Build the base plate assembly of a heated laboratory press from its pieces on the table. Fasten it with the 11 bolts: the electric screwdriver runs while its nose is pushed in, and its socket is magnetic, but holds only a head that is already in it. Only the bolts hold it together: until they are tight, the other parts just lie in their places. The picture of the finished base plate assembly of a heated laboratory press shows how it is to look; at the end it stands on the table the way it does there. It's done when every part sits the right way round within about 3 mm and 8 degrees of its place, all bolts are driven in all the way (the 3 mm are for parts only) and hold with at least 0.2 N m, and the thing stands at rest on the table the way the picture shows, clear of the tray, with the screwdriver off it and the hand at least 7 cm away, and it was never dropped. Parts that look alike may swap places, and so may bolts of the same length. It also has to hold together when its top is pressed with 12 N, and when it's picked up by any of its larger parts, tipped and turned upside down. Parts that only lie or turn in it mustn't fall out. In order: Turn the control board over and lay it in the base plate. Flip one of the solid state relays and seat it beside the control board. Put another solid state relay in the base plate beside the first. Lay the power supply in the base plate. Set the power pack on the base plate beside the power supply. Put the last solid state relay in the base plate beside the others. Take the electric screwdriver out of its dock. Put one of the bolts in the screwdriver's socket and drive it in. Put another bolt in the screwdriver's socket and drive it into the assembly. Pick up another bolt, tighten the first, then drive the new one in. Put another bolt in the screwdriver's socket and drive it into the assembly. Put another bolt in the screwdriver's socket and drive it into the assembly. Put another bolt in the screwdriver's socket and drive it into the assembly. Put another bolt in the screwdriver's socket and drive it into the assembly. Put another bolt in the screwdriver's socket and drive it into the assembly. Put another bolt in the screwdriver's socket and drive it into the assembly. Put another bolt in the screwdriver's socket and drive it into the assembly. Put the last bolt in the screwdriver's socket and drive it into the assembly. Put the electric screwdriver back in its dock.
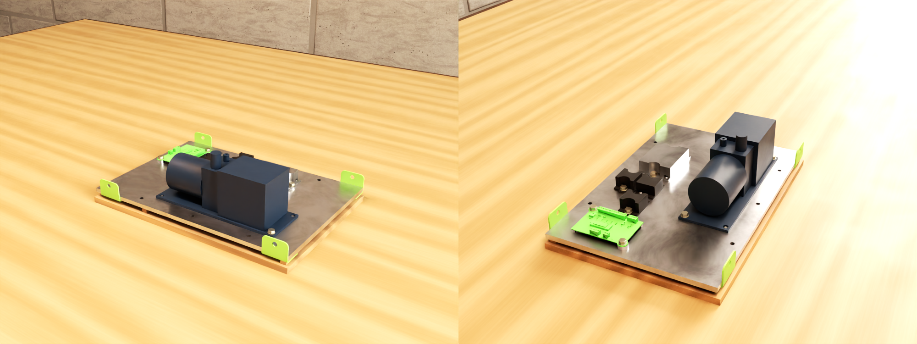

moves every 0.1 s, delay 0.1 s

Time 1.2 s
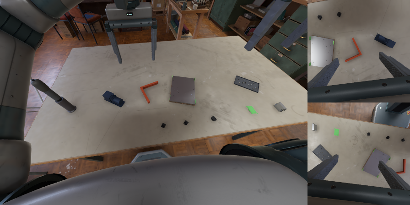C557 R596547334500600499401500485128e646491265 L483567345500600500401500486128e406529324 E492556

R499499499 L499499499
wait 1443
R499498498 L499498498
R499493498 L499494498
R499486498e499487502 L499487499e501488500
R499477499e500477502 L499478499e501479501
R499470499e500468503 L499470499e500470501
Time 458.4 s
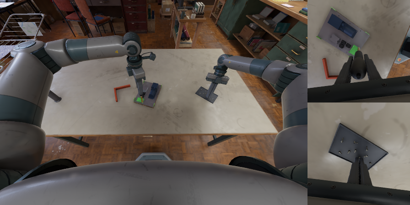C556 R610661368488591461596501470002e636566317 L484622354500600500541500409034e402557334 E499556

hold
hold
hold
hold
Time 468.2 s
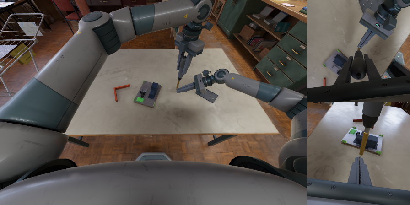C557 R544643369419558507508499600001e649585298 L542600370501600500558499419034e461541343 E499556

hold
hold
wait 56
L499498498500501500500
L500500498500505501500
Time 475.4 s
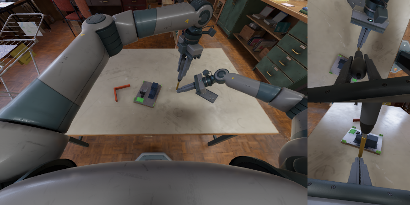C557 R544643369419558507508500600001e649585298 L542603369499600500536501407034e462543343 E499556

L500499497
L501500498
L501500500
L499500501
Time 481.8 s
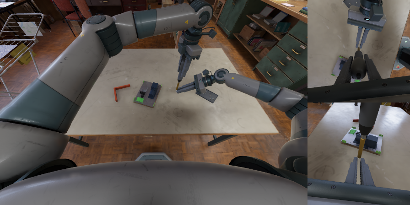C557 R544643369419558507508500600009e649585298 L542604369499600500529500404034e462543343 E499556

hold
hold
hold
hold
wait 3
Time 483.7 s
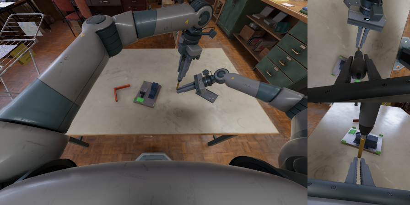C557 R544643369419558507508500600009e649585298 L542604369499600500529500404034e462543343 E499556

hold
hold
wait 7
R502499498
R508499498500501499500
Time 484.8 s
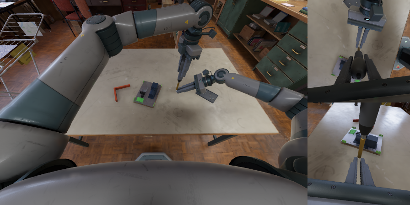C557 R544643369419558507508500600009e649585298 L542604369499600500529500404034e462543343 E499556

R514500498497502499500
R518501499493505498500
R519501500488507497500 L499496498
R519501502484509495500 L498492499
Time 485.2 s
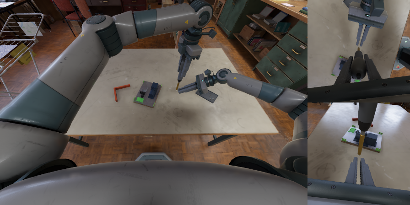C557 R548643369419559507510503599009e650584296 L542604369499600500529500404034e462543343 E499556

R517500503482511494500e499486508 L493488499
R516501502481512494500 L483488499
R515501501481513494500 L471490498
R516502501481513493500 L460494497
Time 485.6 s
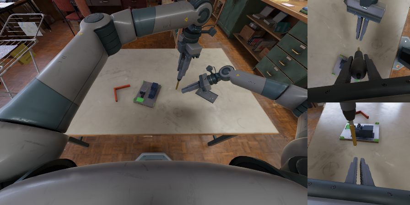C557 R556642368424564505524521595009e652579294 L543600367499600500528501404034e462540342 E499556

R516501502481513493500 L454496497
R516501502482513493500 L451497497
R516501502482514493500 L450498497
R516502501483514493500 L450497498
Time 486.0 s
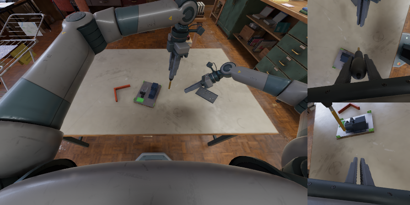C557 R562643369429571501540538583009e652575296 L529599366499600501528501404034e448540343 E499556

R516501501483515492500 L450497498
R517501501483515492500 L450497498499500500500
R517499502484515492500 L450497498
R516500501484515492500 L450498498
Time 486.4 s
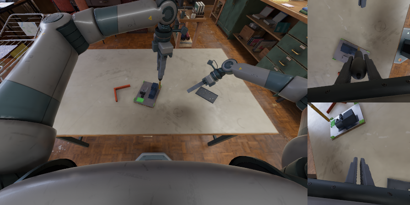C557 R568644369435576498557550566009e651572298 L513599366499600501527501404034e432541342 E499556

R516500502484515492500 L450498498
R516501501484516491500e494489511 L451498498
R517500501485516491500 L451498498
R517500501485516491500 L452499497
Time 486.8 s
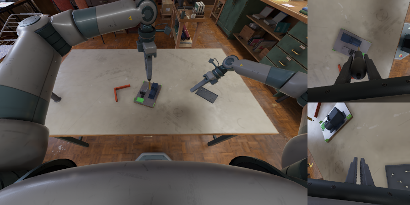C557 R574645370442581494571555544009e650569301 L496599366499600500528500404034e417542339 E499556

R517500501486516491500 L455501497
R516500502486516491500 L460506497
R516500502486517490500 L467512498
R517500502487517490500 L477519499500500499500
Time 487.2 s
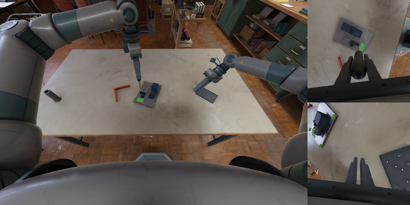C557 R580645371449585490583552520009e649566303 L481600365499600500527500404034e403543335 E499556

R517500502487517490500 L486524499
R517501501488517490500 L493527498
R517500501488517490500 L496527498
R517500501488517489500 L499527498e500514500
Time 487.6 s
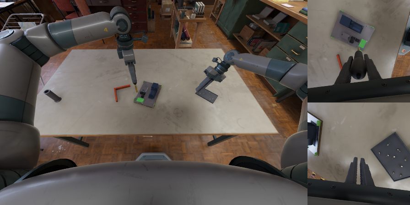C557 R586646372456589486590544495009e648564306 L475608365500600500527500404034e397548332 E499556

R518499501488518489500 L499524498
R517500501489518489500 L500518499
R518501501490518489500 L500512499500500500500
R517502501490518488500
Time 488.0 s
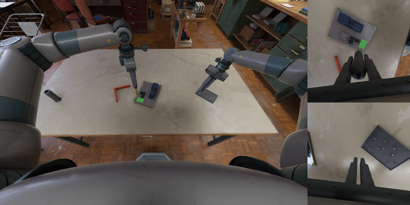C557 R592646373464591481591530471009e646561308 L475617365500600500527500404034e397553332 E499556

R517504501490518488500 L500502499
R516508501490518488500 L499500499
R515513501491517489500 L499500499
R513519501493515490500
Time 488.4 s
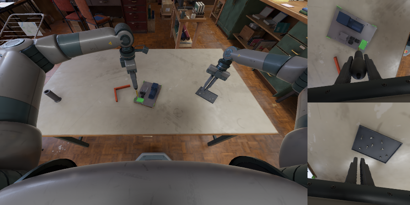C557 R598648373472593477585513449009e643560311 L475619365500600500527500404034e397554332 E499556

R510523500495512492500 L499499499
R506523500497507494500e488508511 L499499499
R504518500
R501510500 L499499499
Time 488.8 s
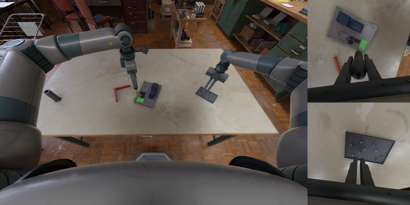C557 R602655374477594474577501436009e640563314 L475619365500600500527500404034e397554332 E499556

R500503499
hold
hold
hold
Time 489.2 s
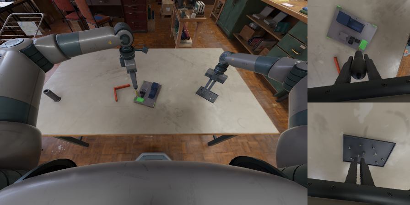C557 R600659377478594473577500437009e637564318 L473620366500600500529500404034e395555332 E499556

hold
hold
hold
hold
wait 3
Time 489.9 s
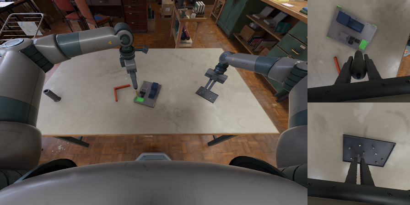C557 R600659377478594474577500437009e637564319 L473620366500600500529500404034e395555332 E499556

hold
hold
hold
hold
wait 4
